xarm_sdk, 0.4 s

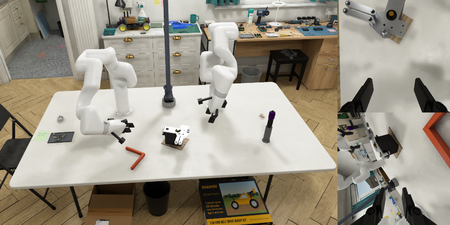R 461 -258 922, -49 76 -43, -7 -52 -85, 34. L 431 217 955, 0 -29 -96, -100 0 0, 80. Camera 1769 -90 1938, -82 4 -58, 6 100 -2
right.set_servo_cartesian([461.2, -258.5, 922.2, -116.7, 17.6, 23.9])
right.set_gripper_position(327)
left.set_servo_cartesian([431.1, 217.3, 954.8, -179.9, -17.1, -90.0])
left.set_gripper_position(759)

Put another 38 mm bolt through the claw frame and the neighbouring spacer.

right.set_servo_cartesian([459.6, -330.1, 902.1, -137.8, 46.8, -1.5])
left.set_servo_cartesian([431.1, 217.4, 954.8, -179.9, -17.1, -90.0])
